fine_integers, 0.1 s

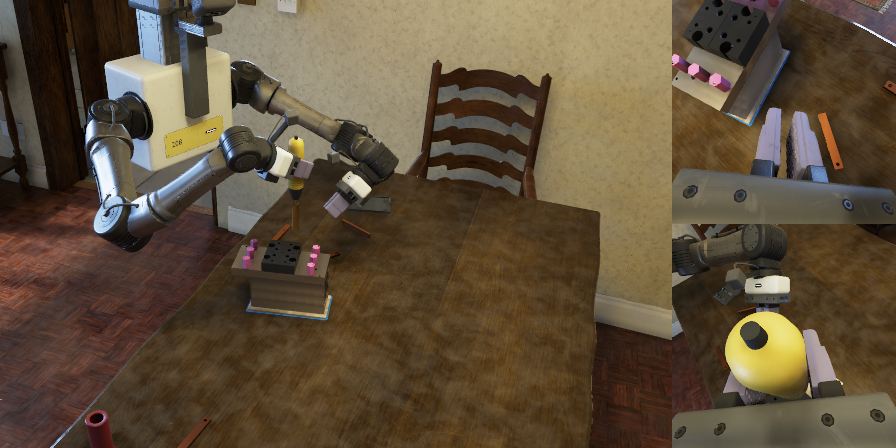R 590 -115 377, 16 87 -47, 98 -18 0, 35. L 562 43 191, -28 -71 -65, -76 58 -30, 10. Base. Camera 1513 -1136 1046, -54 67 -51, 77 64 4
58967,-11465,37652,-17212,-14438,-10304,3519,56196,4320,19136,9203,-22369,8002,995,0,0,0

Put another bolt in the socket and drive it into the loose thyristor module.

57965,-10067,40051,-17199,-14427,-10317,1963,54547,7676,17896,7419,-23778,7676,961,2,-1,1
